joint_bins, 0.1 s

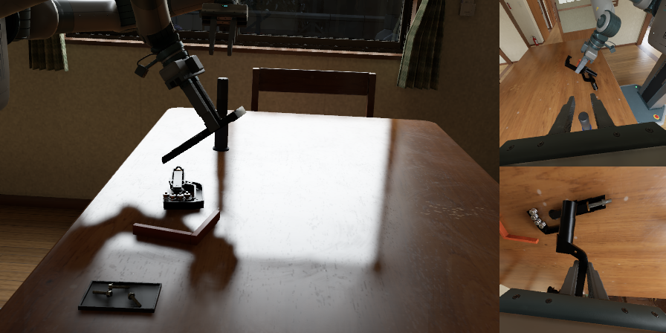R joints 115 -3 -117 104 76 -75 -57, 621 72 151, 57 -14 -81, 24 97 0, 20. L joints 84 65 -67 80 -44 89 -69, 602 369 285, 0 -80 -59, -100 0 0, 38. Torso joints 604. Base. Camera 748 -1251 490, -3 95 -31, 100 5 4

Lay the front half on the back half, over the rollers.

125 128 130 121 137 125 130 0 128 128 128 128 128 128 128 76 128 128 128 128
